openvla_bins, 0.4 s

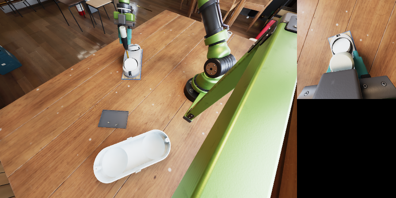R -130 -322 556, -11 80 59, -98 -17 6, 34. Camera 527, 0 -47 -88

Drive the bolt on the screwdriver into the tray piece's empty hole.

128 132 135 128 128 128 0
